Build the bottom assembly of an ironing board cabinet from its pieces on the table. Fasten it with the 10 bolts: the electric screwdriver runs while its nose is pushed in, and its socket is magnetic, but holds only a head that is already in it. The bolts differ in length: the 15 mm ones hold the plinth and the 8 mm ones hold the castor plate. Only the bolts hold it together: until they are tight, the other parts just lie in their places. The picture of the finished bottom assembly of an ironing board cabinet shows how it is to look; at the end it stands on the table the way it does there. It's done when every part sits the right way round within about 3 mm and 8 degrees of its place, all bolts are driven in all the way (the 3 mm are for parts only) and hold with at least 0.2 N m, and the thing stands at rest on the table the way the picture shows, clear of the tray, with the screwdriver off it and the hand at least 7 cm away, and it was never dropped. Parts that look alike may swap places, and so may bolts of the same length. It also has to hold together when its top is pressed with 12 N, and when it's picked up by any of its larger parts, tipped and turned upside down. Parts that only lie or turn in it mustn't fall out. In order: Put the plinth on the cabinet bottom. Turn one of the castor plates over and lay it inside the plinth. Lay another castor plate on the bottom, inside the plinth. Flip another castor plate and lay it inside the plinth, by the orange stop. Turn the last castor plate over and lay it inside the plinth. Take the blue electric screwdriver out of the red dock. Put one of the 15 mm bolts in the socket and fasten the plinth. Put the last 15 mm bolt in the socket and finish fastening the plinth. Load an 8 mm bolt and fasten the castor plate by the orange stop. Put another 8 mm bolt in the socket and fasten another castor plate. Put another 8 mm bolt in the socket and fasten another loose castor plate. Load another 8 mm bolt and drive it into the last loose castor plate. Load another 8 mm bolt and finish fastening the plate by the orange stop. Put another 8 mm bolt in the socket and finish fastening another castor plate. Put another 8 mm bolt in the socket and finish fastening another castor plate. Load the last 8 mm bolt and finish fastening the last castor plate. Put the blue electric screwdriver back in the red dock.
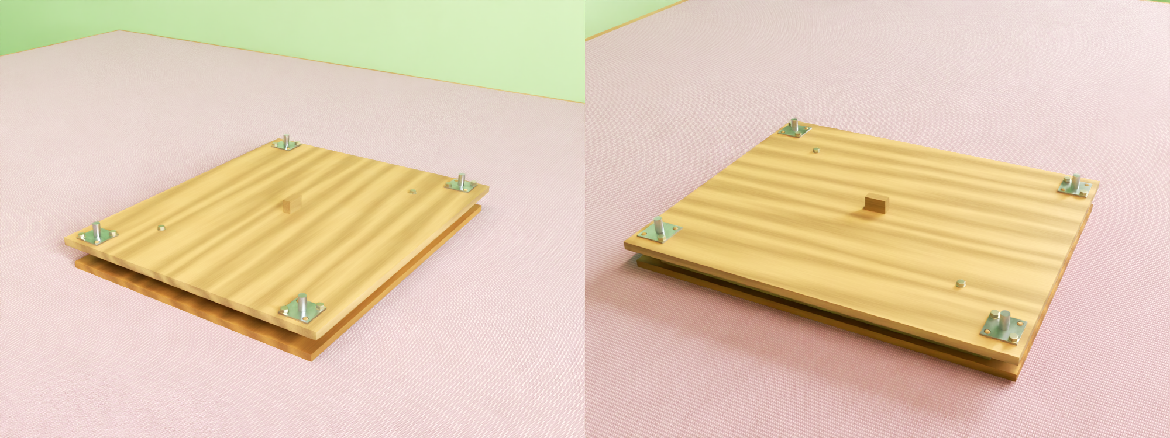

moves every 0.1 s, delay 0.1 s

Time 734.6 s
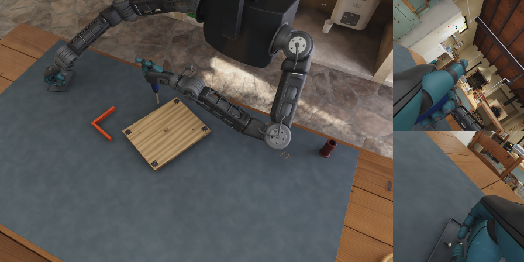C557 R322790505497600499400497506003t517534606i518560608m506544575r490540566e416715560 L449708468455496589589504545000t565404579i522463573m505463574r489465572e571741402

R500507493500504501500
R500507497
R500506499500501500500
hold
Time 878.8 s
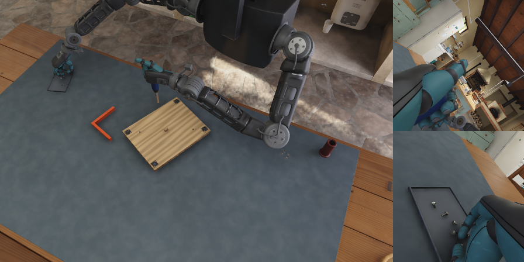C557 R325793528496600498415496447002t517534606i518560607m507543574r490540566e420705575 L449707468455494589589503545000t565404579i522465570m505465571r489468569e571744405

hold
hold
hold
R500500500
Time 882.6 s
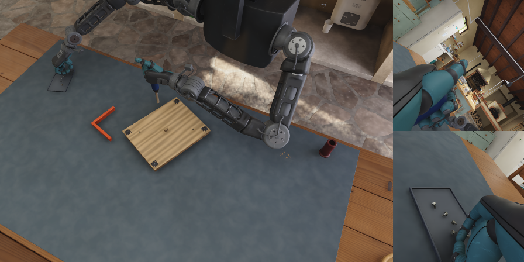C557 R326792528497600498415496447000t517539606i519552607m507543567r490542560e421704576 L449707468455494589589503545000t565404579i522465570m505465571r489468569e571744405

R500490499
R500495500
hold
R500500500
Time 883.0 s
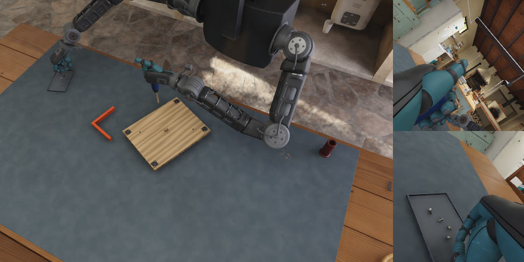C557 R326788528497600498415496447000t517539606i519552607m507543567r490542560e420699576 L449707468455494589589503545000t565404579i522465570m505465571r489468569e571744405

hold
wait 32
R500500499
R503499492501497503500
R507499482502492507500
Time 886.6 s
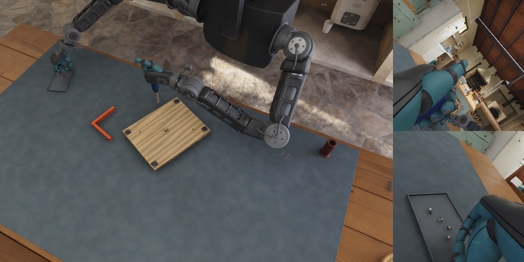C557 R326788528496600498415496447000t517539606i519552607m507543567r490542560e420699576 L449707468455494589589503545000t565404579i522465570m505465571r489468569e571744405

R511499475503488510500
R514500471502487511500
R515499469500486512500
R516498470498485512500
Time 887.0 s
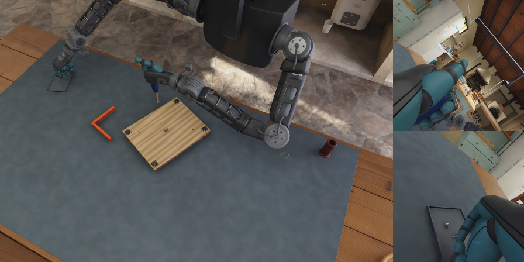C557 R330787518482598499427486434000t517539606i519552607m507543567r490542560e419695576 L449707468455494589589503545000t565404579i522465570m505465571r489468569e571744405

R516497471497484511500
R517498473497484510500
R518498475496484510500
R520497476495484509500
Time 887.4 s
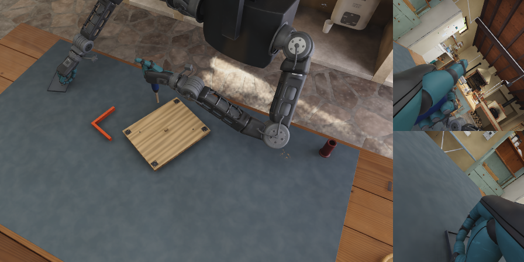C557 R336786506468594490446473420000t517539606i519552607m507543567r490542560e419694576 L449707468455494589589503545000t565404579i522465570m505465571r489468569e571744405

R520496477494483508500
R520496478494483508500
R521495479495483508500
R521494480495484508500
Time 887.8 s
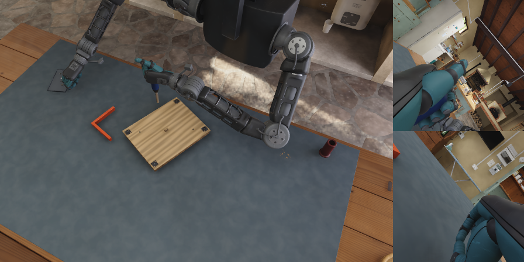C557 R344784495460588474471461412000t517539606i519552607m507543567r490542560e419694576 L449707468455494589589503545000t565404579i522465570m505465571r489468569e571744405

R521494481494483508500
R523495481494483507500t500501500
R524495482494483507500
R524494482494483507500
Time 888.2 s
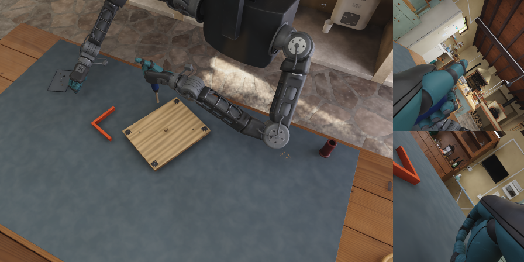C557 R353782487459581458497453412000t517539606i519552607m507543567r490542560e420696577 L449707468455494589589503545000t565404579i522465570m505465571r489468569e571744405

R523495484495483507500i500497499
R523495485495483506500
R525495486495483506500t500502499
R526495486495482507500
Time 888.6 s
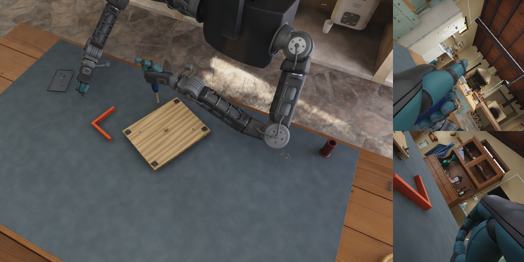C557 R363779479463573443523447418000t517539606i519552608m507543567r490542560e420700577 L449707468455494589589503545000t565404579i522465570m505465571r489468569e571744405

R527495487495482507500
R527494487494483506500
R526494487495483506500
R526495488495482507500
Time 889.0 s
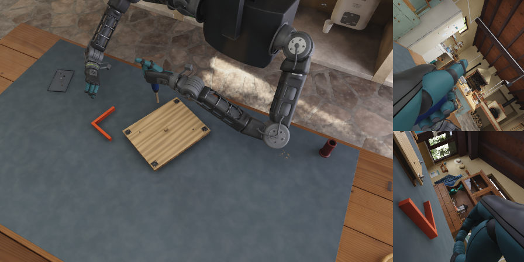C557 R375777473472565429547445431000t517539606i519552608m507543567r490542560e421704577 L449707468455494589589503545000t565404579i522465570m505465571r489468569e571744405

R525495489495482507500
R525495490495483506500
R526496491495483506500
R527497491494483507500
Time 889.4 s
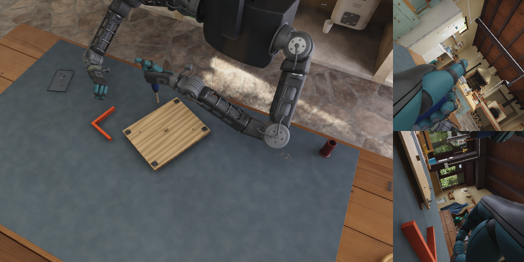C557 R386774468485558420568447449000t517539606i519552608m507543567r490542560e421708575 L449707468455494589589503545000t565404579i522465570m505465571r489468569e571744405

R526497490494483507500
R526496490494482506500
R526495490494482506500
R527496490494483507500
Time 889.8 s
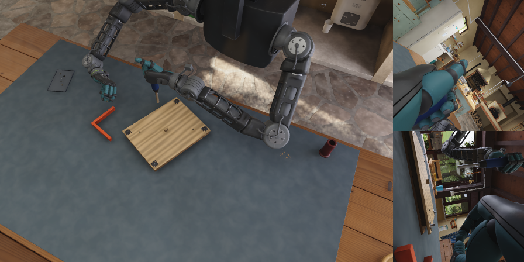C557 R398773464501549413583451473000t517539606i519552608m507543567r490542560e421714572 L449707468455494589589503545000t565404579i522465570m505465571r489468569e571744405

R528497491494483507500
R527496492494483506500
R526495492494483506500
R525496493494483506500
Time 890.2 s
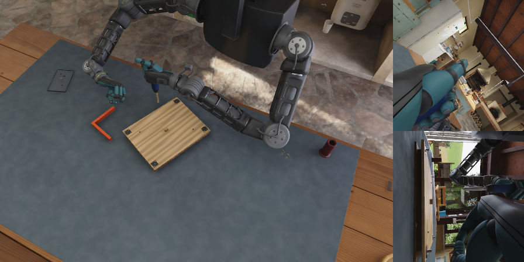C557 R410771461518542411591458498000t517539606i519552608m507543567r490542560e421719568 L449707468455494589589503545000t565404579i522465570m505465571r489468569e571744405

R525496493493483506500
R525496492493483505500
R525496492493483505500
R524497492493483505500
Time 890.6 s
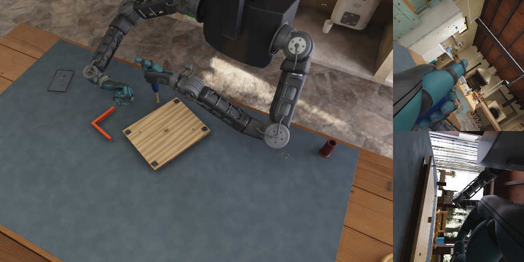C557 R421769458536536414591467524000t517539606i519551608m507543567r490542560e421723563 L449707468455494589589503545000t565404579i522465570m505465571r489468569e571744405

R523496493492483505500
R523497494492483504500
R524497494492483504500
R525497493492483504500
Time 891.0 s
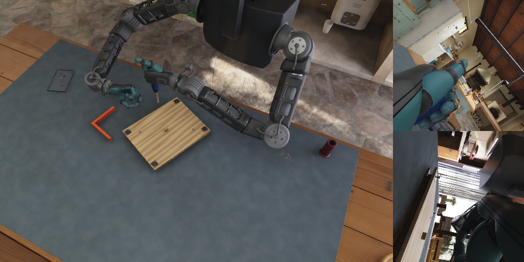C557 R431767455554529421584478549000t517539606i519551608m507543567r490542560e420728556 L449707468455494589589503545000t565404579i522465570m505465571r489468569e571744405

R525496493492482503500
R524496493492482503500
R524496494492483503500
R524495494493484502500
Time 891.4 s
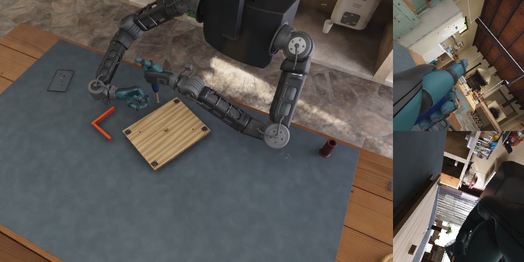C557 R442766453571524434570489571000t517539606i519551608m507543567r490542560e421732547 L449707468455494589589503545000t565404579i522465570m505465571r489468569e571744405

R522494496495488501500
R520493498497493501500
R516493500
R511494501500499500500
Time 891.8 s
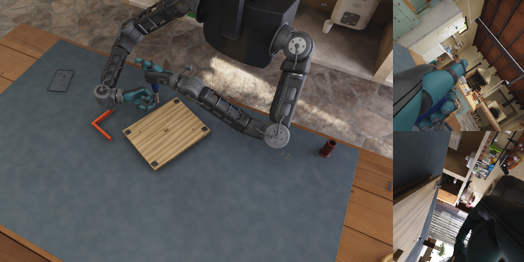C557 R452763452580521443559495581000t517539606i519551608m507543567r490542560e421734541 L449707468455494589589503545000t565404579i522465570m505465571r489468569e571744405

R506496500
Rt501502500
R500500500
Ri501497498
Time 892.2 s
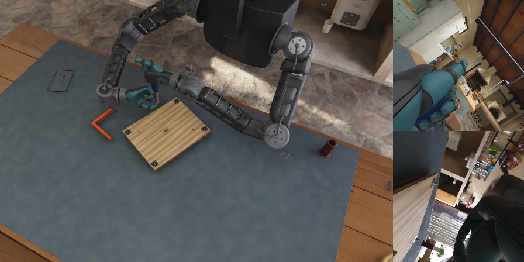C557 R454762452580521444558495581000t518539606i519551608m507543567r490542560e421734542 L449707468455494589589503545000t565404579i522465570m505465571r489468569e571744405

Rt500502499
hold
hold
hold
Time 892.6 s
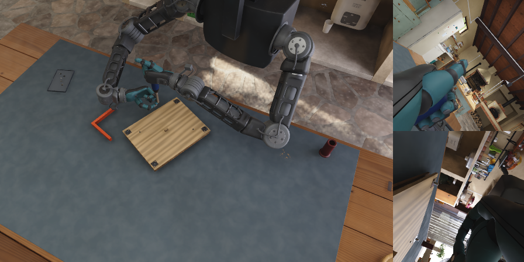C557 R454762452580521444558495581000t518539606i520551608m507543567r490542560e421734542 L449707468455494589589503545000t565404579i522465570m505465571r489468569e571744405

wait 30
Ri500498498
hold
hold
hold
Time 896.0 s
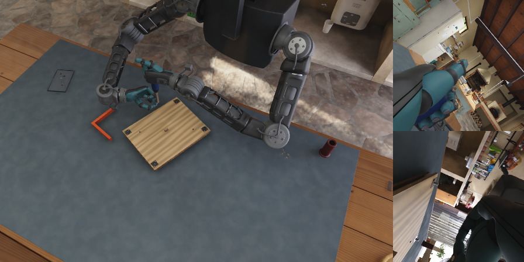C557 R454762452580521444558495581000t518539606i519552608m507543567r490542560e421734542 L449707468455494589589503545000t565404579i522465570m505465571r489468569e571744405

L501499501500503500500
L503499503500509500500
L503499502499511500500
L501498498499509500500e489418457
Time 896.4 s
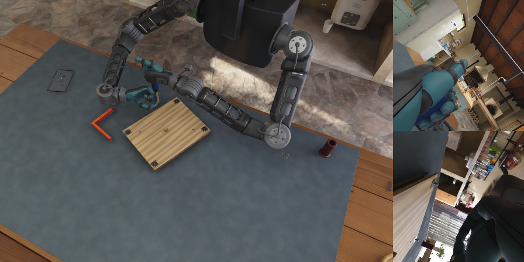C557 R454762452580521444558495581000t518539606i519552608m507543567r490542560e421734542 L450707469461493592592503540000t565404579i522465570m505465571r489468569e570737399

L502499497499507499500
L504500499499508499500e489428481
L504500499499509499500e487437491
L504499501499512500500e483438498
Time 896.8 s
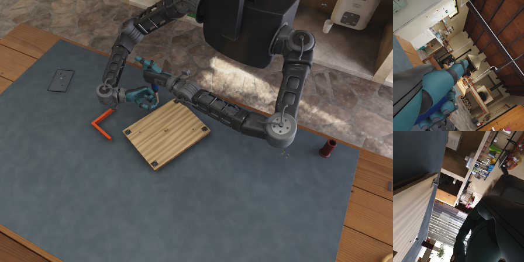C557 R454762452580521444558495581000t518539606i519552608m507543567r490542560e421734542 L451707469471493596596503529000t565404579i522465570m505465571r489468569e566706386

L502499499499512500500
L499499498499510500500
L496504497499506499500
L495501497499503500500
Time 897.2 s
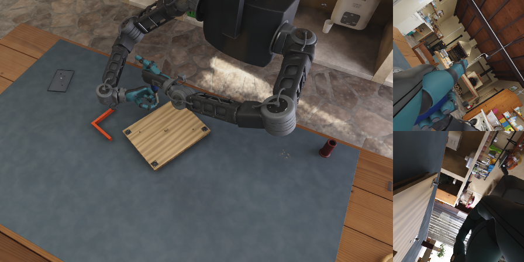C557 R454762452580521444558495581000t518539606i519552608m507543567r490542560e422733542 L453707468487493599599503514000t565404579i522465570m505465571r489468569e559687386

L495501497
hold
L499500499
R500499500
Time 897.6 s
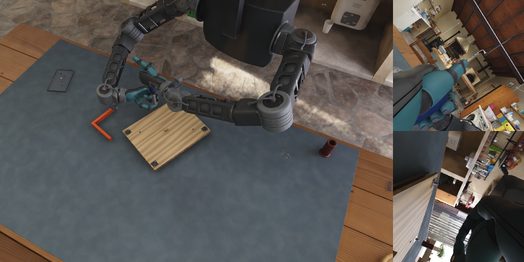C557 R454762452580521444558495581000t518539606i519552608m507543567r490542560e422733542 L451708467489494599599503511000t565404579i522465570m505465571r489468569e557684387

hold
hold
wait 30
L499499500
L498499499
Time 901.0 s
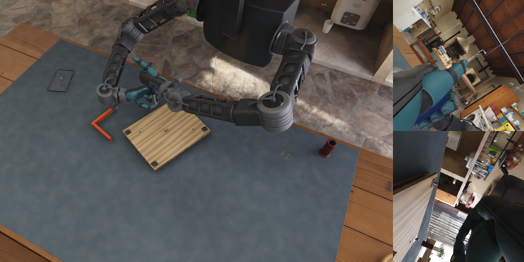C557 R454762452580521444558495581000t518539606i519552608m507543567r490542560e422733542 L451708467489494599599503511000t565404579i522465570m505465571r489468569e557684387

hold
L499500500
hold
L500500500
L500500500
L500501500
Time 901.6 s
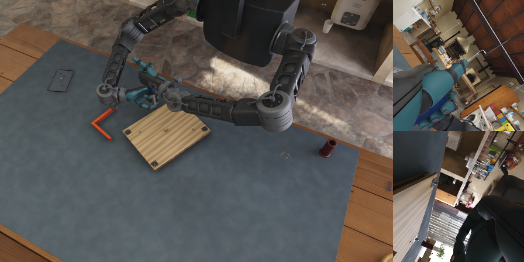C557 R454762452580521444558495581000t518539606i519552608m507543567r490542560e422733542 L451708467489494599599503511000t565404579i522465570m505465571r489468569e557684387

hold
hold
L500500500
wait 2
L500500500
hold
L500501499
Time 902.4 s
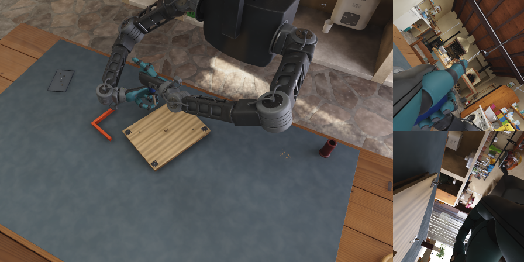C557 R454762452580521444558495581000t518539606i519552608m507543567r490542560e422733542 L451709467489494599599503511000t565404579i522466570m505465571r489468569e557685387

hold
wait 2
L500500501
hold
hold
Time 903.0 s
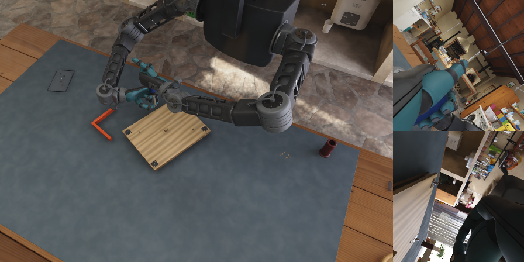C557 R454762452580521444558495581000t518539606i519552608m507543567r490542560e422733542 L451709467489494599599503511000t565404579i522466569m505465571r489468569e557685387

L499499500
hold
L499500500
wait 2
L500500499
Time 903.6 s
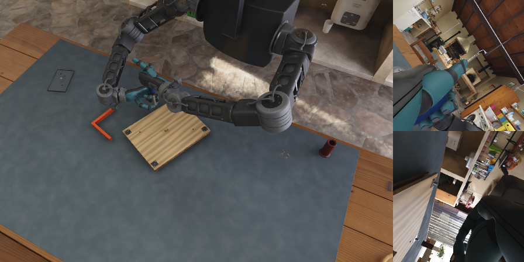C557 R454762452580521444558495581000t518539606i519552608m507543567r490542560e422733542 L451709467489494599599503511000t565404579i522466569m505465571r489468569e556685387

Rt499502499
hold
hold
hold
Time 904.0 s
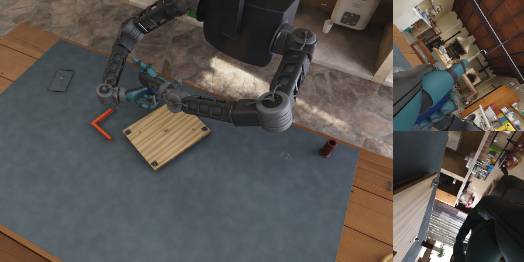C557 R454762452580521444558495581000t518539606i519552608m507543567r490542560e422733542 L451709467489494599599503511000t565404579i522466569m505465571r489468569e557685387

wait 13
L500499500
L500498500
L500496500
L500495500
L500494501
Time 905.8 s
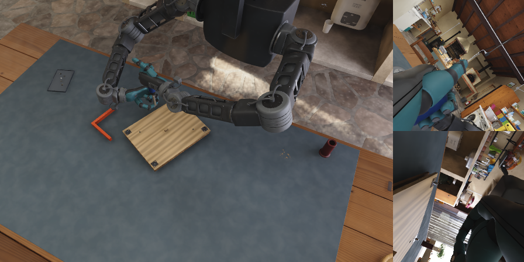C557 R454762452580521444558495581000t517539606i519552608m507543567r490542560e422733542 L451709467489494599599503511000t565404579i522466569m505465571r489468569e557685387

L501494501
L504495502
L508497503
L511498505
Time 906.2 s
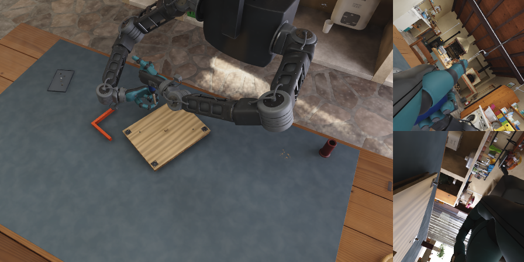C557 R454761452580521444558495581000t517539606i519552608m507543567r490542560e422733542 L451707467489494599599503511000t565404579i522466569m505465571r489468569e557684387

R500501500 L511499506
L508499506
L504499503
hold
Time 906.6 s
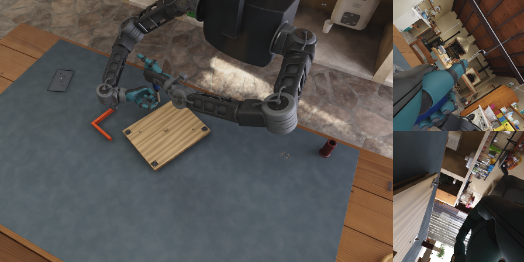C557 R454762452580521444558495581000t517539606i519552608m507543567r490542560e422733542 L456706470489494599599503511000t565404579i522466569m505465571r489468569e561685386

hold
hold
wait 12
L498502499
L496503498
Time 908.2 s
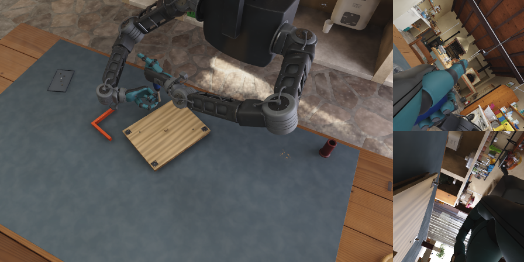C557 R454762452580521444558495581000t517539606i519552608m507543567r490542560e422733542 L456706470489494599599503511000t565404579i522466569m505465571r489468569e561685386

L495504498
L495503498
hold
hold
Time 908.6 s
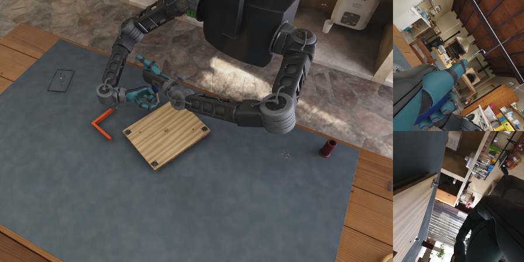C557 R454762452580521444558495581000t517539606i519552608m507543567r490542560e422733542 L454708469489494599599503511000t565404579i522466569m505465571r489468569e559686386

hold
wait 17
Ri500498499
hold
Rt501502499
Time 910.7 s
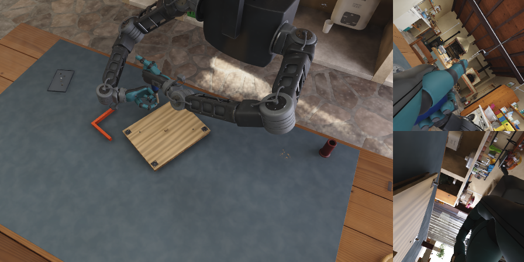C557 R454762452580521444558495581000t517539606i519552608m507543567r490542560e422733542 L454708469489494599599503511000t565404579i522466569m505465571r489468569e559686386

hold
hold
Rt500502499
hold
